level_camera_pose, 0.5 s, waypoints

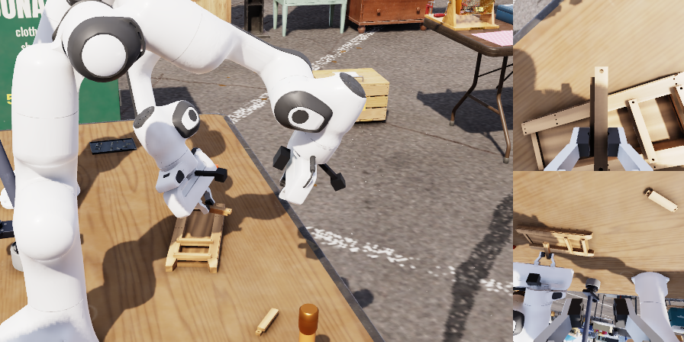R 76 660 1300, -42 89 19, -5 18 -98, 28. L -107 831 1527, 54 84 -1, -32 19 -93, 15. Camera 940, 1 43 90, 100 -2 0
R519665575458589519495518402028 L473708632554584499468519407015

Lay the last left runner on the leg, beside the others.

R517675564478597509551519416028 L462721638546589500498502400000
